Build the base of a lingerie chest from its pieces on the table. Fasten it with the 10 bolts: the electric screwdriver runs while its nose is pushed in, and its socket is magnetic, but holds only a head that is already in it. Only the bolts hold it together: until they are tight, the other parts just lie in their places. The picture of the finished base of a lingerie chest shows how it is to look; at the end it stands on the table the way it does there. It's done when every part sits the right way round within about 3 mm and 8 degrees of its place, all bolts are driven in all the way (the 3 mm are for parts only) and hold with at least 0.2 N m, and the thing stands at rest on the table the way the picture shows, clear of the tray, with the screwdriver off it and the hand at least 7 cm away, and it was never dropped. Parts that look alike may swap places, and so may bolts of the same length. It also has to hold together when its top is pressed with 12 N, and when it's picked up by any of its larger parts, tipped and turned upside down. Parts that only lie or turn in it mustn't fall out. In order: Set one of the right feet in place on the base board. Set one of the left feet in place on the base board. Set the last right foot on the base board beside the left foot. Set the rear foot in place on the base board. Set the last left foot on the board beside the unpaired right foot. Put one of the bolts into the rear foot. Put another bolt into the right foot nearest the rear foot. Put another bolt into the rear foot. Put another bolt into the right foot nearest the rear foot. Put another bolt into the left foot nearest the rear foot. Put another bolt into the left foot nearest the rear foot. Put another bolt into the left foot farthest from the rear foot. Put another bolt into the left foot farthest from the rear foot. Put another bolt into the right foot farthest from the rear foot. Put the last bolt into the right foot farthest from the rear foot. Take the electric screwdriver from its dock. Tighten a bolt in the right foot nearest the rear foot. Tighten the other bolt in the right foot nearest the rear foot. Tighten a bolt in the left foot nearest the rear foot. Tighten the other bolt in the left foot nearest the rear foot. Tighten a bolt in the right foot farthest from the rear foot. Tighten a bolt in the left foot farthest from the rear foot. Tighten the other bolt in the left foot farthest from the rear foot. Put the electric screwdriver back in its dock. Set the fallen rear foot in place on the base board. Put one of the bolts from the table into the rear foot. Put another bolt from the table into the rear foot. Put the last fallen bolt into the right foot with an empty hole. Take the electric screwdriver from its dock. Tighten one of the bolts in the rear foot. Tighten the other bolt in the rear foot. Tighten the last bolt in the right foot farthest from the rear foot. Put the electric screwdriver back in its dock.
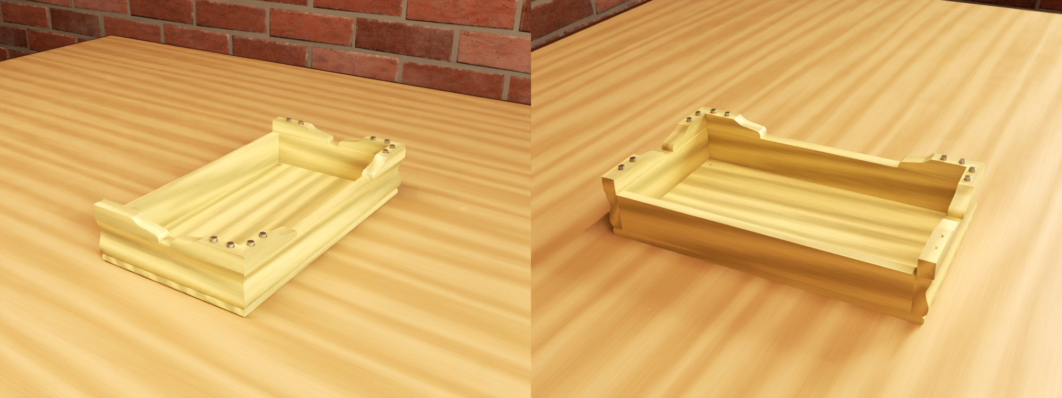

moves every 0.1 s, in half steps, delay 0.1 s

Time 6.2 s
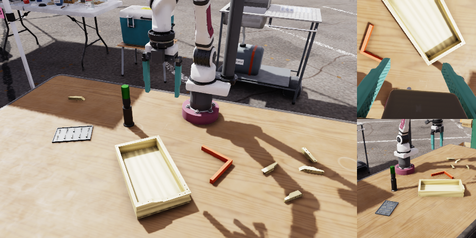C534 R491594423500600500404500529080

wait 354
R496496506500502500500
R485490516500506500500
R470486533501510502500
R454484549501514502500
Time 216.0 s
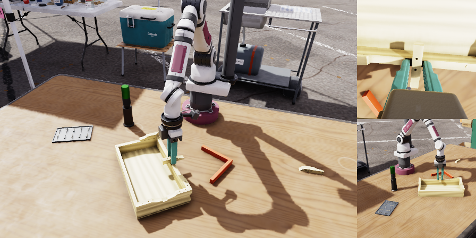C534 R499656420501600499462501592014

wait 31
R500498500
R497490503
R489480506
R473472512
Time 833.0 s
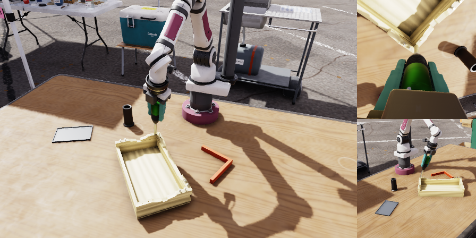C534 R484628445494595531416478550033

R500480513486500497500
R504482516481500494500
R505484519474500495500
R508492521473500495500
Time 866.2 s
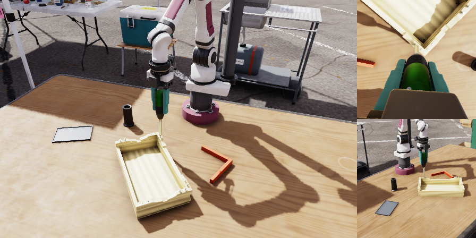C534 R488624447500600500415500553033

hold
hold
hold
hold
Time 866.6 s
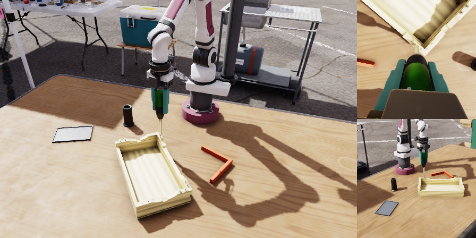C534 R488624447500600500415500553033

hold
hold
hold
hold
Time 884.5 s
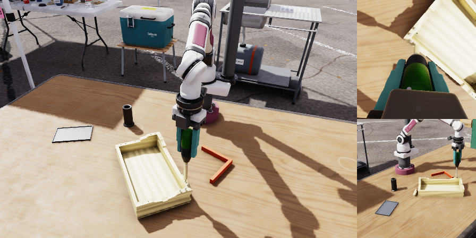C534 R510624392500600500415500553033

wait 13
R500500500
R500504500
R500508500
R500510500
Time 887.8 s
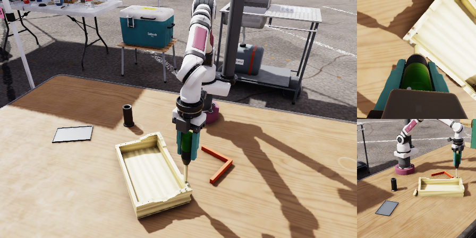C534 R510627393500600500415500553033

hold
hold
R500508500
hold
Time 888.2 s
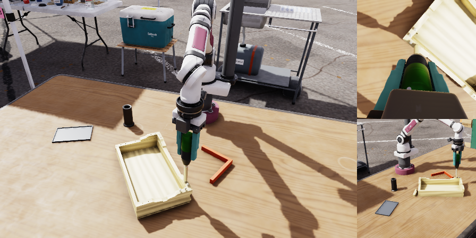C534 R510627393500600500415500553033

hold
hold
R500508500
hold
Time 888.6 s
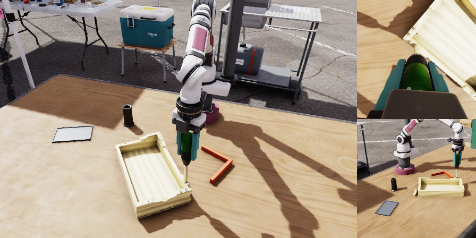C534 R510627393500600500415500553033

hold
hold
hold
R500508500
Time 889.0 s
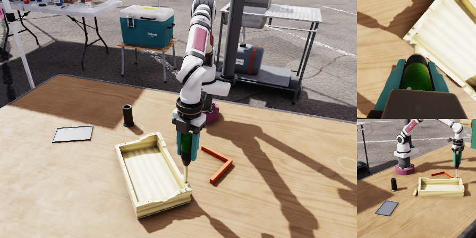C534 R510628393500600500415500553033

hold
hold
hold
R500508500
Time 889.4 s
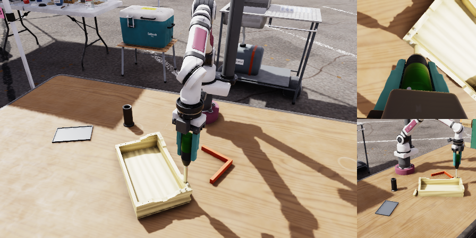C534 R510628393500600500415500553033

hold
hold
hold
hold
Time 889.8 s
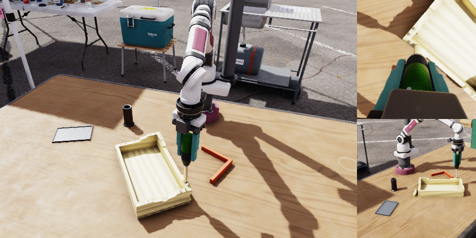C534 R510628393500600500415500553033

R500508500
hold
hold
hold
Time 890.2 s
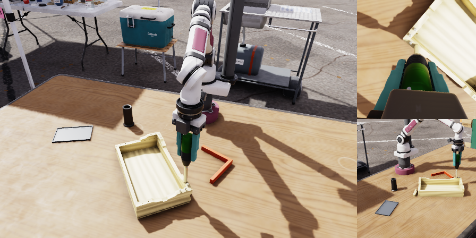C534 R510628393500600500415500553033

R500508500
hold
hold
hold
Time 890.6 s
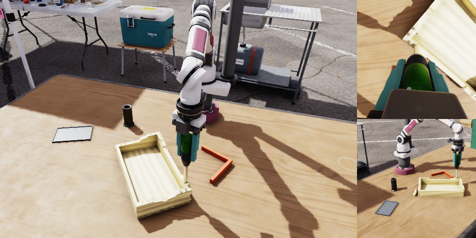C534 R510628393500600500415500553033

hold
R500508500
hold
hold
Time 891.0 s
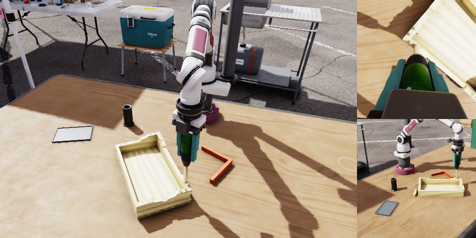C534 R510628393500600500415500553033

hold
R500508500
hold
hold
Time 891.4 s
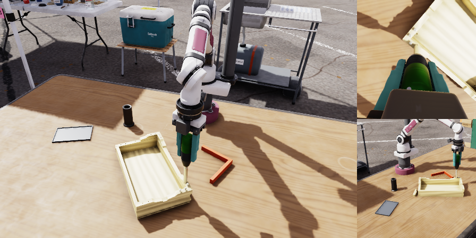C534 R510629393500600500415500553033

hold
hold
hold
hold
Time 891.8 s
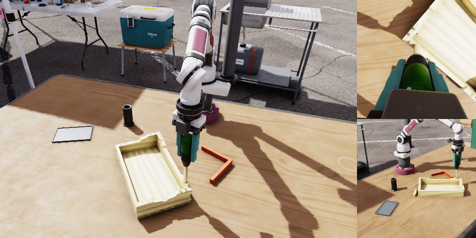C534 R510628393500600500415500553033

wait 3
R500504500
R502502499
R506500498501500504500
R509502496505500507500
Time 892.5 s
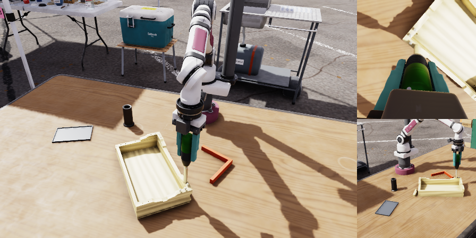C534 R510628393499600500415500553033

R511504494508500510500
R514506493509500514500
R516506492510500515500
R516506492511500517500
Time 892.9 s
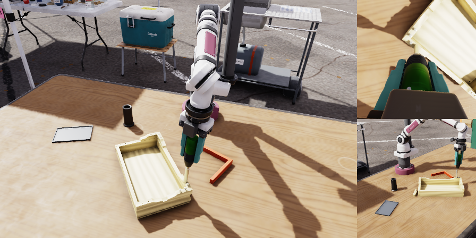C534 R513628391490599506416488552033

R516508492510500515500
R516508492510500515500
R515508490510500515500
R514508493509500514500
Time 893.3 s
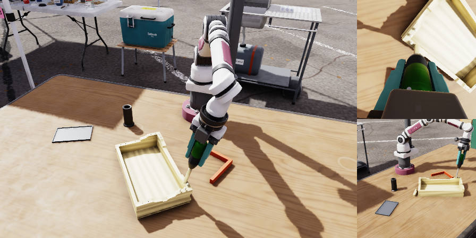C534 R516628389477596514418474551033

R511508494506500511500
R507506495504500505500
R503500497
R500494500
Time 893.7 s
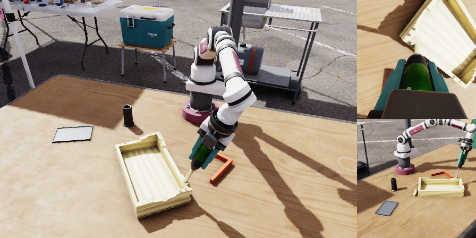C534 R517629388471594518420465549033

R495486504496500495500
R493478505495500491500
R491476504494500489500
R491478504491500486500
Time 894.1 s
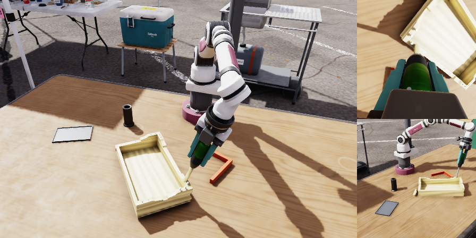C534 R516627389475596515419471550033

R488480502489500483500
R484484502487500477500
R483492500486500475500
R487498499485500478500
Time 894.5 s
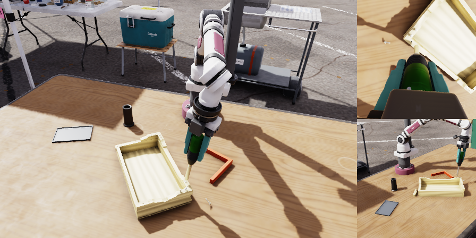C534 R514623389489599507416487552033

R489500498489500483500
R491500499491500488500
hold
hold
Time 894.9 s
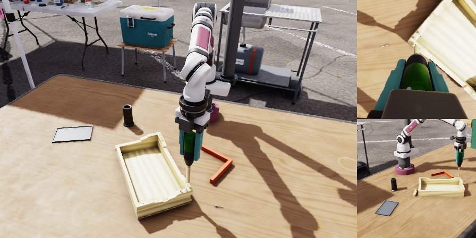C534 R512624389500600499415500553033

hold
hold
hold
hold
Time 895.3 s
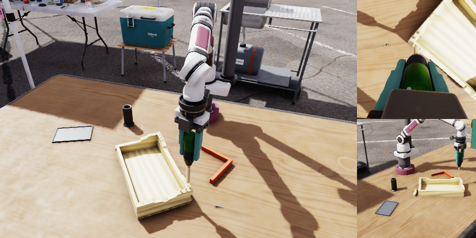C534 R512624389500600499415500553033

hold
hold
hold
hold
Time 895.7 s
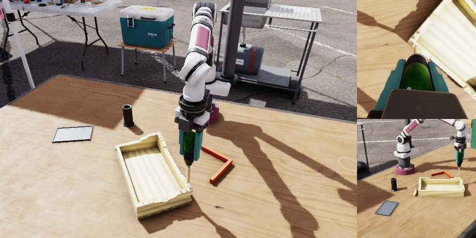C534 R512624389500600499415500553033

hold
hold
hold
hold
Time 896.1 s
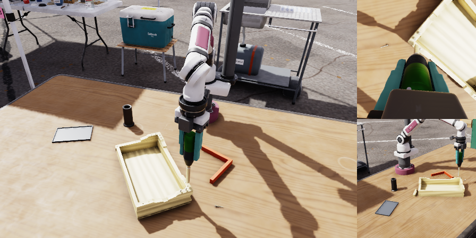C534 R512624389500600499415500553033

hold
hold
R502500499
R503504497
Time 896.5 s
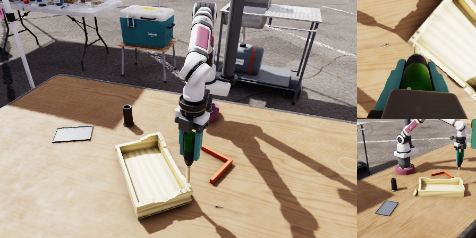C534 R512624389500600499415500553033

R503508497
R501510497
R502510499499500498500
R500510500
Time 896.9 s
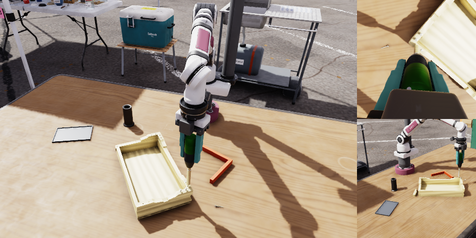C534 R512626388500600499415500553033

R500510500
R500510500
R500508500
R500510500
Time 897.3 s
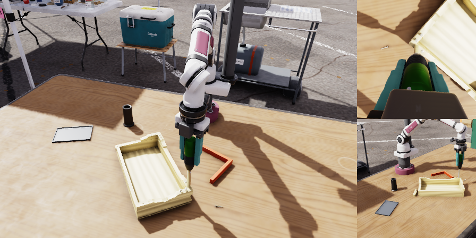C534 R512628388501600499415501553033

R500510500
hold
hold
R501508502502500499500
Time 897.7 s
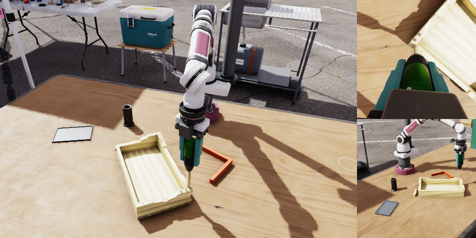C534 R512628388500600499415501553033

hold
hold
hold
R502508499
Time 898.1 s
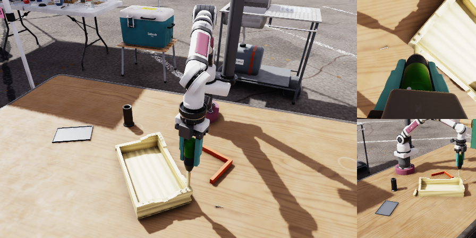C534 R512629388500600500415500553033

hold
hold
hold
R501508502
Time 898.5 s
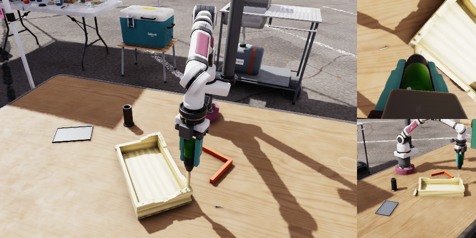C534 R512629388500600499415500553033

R501508502
hold
hold
hold
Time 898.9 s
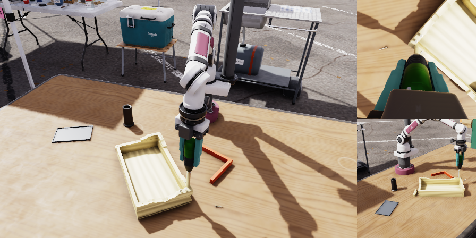C534 R512629388500600499415500553033

R503510501
hold
hold
R501508502
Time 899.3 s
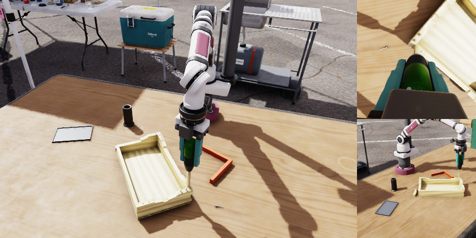C534 R512629388500600499415500553033

R500508500
hold
hold
hold
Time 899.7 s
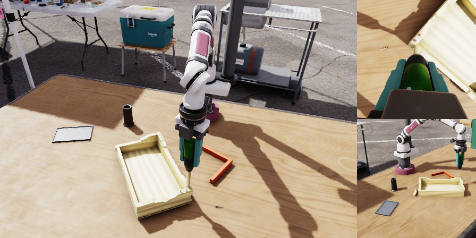C534 R512629388500600499415501553033

hold
hold
hold
hold
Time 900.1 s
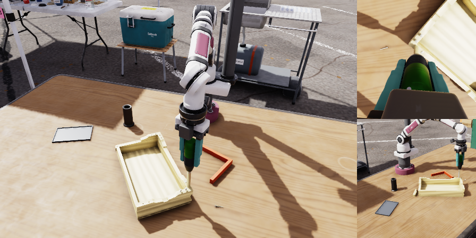C534 R512629388500600499415501553033

hold
hold
hold
hold
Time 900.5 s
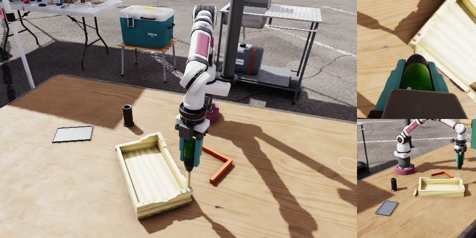C534 R512629388500600499415500553033

hold
hold
hold
R503510501
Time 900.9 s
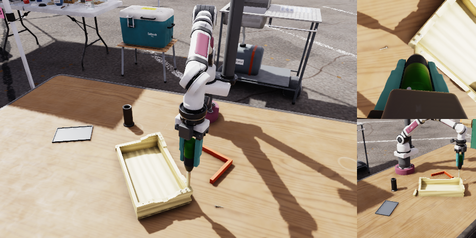C534 R512629388500600500415500553033

R503508501
hold
R501508502
hold
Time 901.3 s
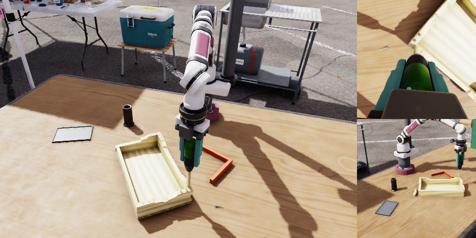C534 R512629388500600499415501553032

hold
hold
hold
hold
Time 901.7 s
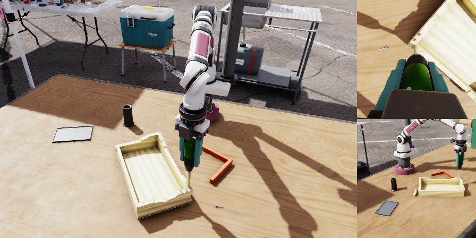C534 R512629388500600499415500553033

R501510502
hold
hold
R502508499
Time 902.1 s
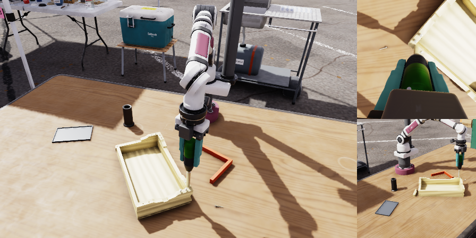C534 R512629388500600500415500553033

hold
hold
hold
hold
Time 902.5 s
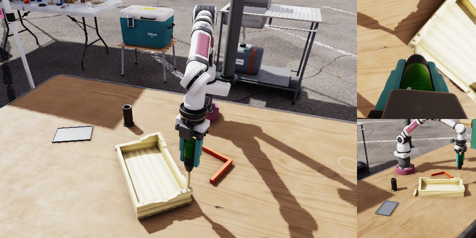C534 R512629388500600499415500553033

hold
R501510502
hold
hold
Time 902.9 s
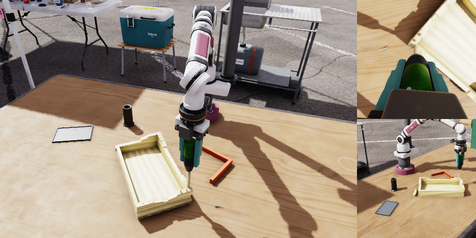C534 R512629388500600500415500553032

hold
hold
hold
hold
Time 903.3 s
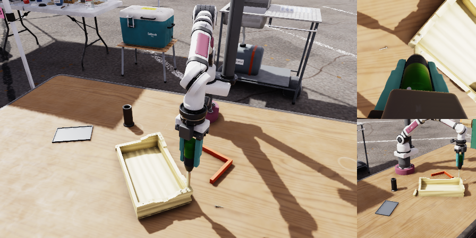C534 R512629388500600499415500553032

R501510502
hold
hold
hold
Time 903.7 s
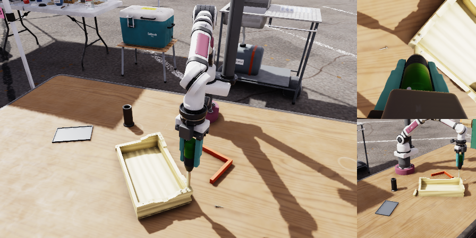C534 R512629388500600499415500553033

hold
hold
hold
hold
